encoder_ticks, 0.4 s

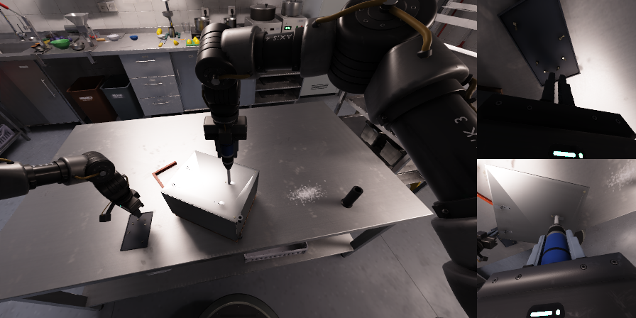R joints 113 -7 -107 79 -75 26 -5, 522 31 1103, 0 0 -100, 0 -100 0, 37. L joints 76 51 -111 89 -58 -8 101, 477 413 800, 0 0 -100, 45 89 0, 8. Torso joints 800. Base. Camera 129 0 1496, 68 0 -73, -1 -100 0
3329,1971,834,2943,1191,2339,1995,37,2913,2623,787,3065,1385,1953,3199,8,800,0,0,2048

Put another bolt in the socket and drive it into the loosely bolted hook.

3326,1968,831,2940,1191,2339,1993,0,2913,2622,787,3063,1384,1954,3199,9,800,0,0,2048
